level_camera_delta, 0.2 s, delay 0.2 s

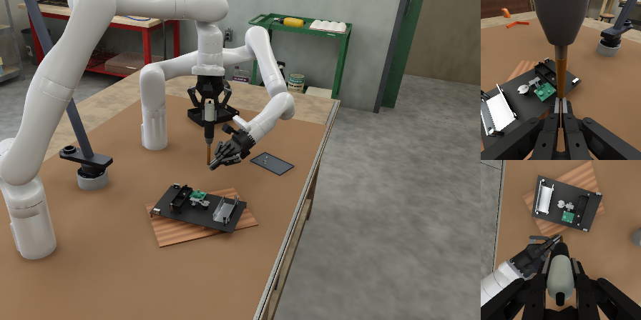R -65 523 1156, 1 100 -3, -100 1 2, 30. L -43 712 1168, -73 52 -44, -51 0 86, 2. Camera 829, 3 51 86, 100 -6 0

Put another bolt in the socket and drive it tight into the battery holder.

R500500500500500500490 L500500500500500500515
